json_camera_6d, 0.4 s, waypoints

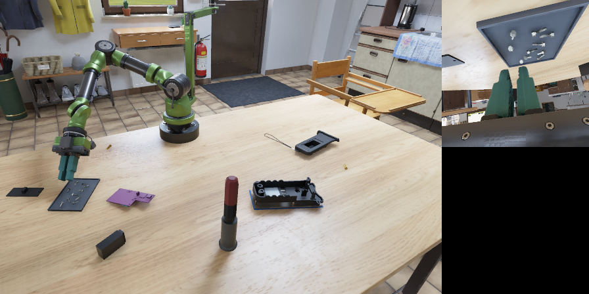R -474 91 852, -3 95 -32, 100 3 0, 12. Camera 584, 3 -86 -52
{"arm": {"position": [-0.474, 0.091, 0.852], "rotation": [-0.006, 0.319, 0.948, 1.000, 0.026, -0.002], "gripper": 0.012}}

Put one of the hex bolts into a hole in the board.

{"arm": {"position": [-0.475, 0.119, 0.866], "rotation": [-0.005, 0.319, 0.948, 1.000, 0.028, -0.005], "gripper": 0.012}}
